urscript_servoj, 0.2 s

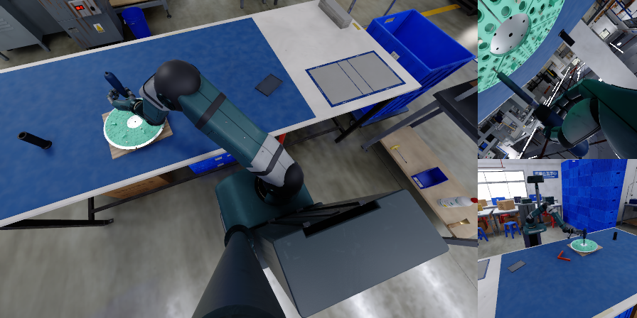R joints -40 50 93 -53 -89, 660 466 174, 100 6 -3, -6 100 0, 24, tips 16 29 123, 21 68 125, 4 68 125. Torso joints 550. Base. Camera -7 155 715, 34 -12 -93, -33 -95 0
servoj([-0.7059, 0.8801, 1.6303, -0.9223, -1.5568])
rq_move(191)
set_thumb([0.016, 0.029, 0.123])
set_index([0.021, 0.068, 0.125])
set_middle([0.004, 0.068, 0.125])
set_torso([0.550])
set_base([0.000, 0.000, 0.0000])

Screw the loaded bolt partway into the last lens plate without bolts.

servoj([-0.7071, 0.8868, 1.6337, -0.9424, -1.5699])
rq_move(231)
set_thumb([0.017, 0.054, 0.114])
set_index([0.021, 0.048, 0.119])
set_middle([0.004, 0.060, 0.122])
set_base([0.000, 0.000, -0.0002])
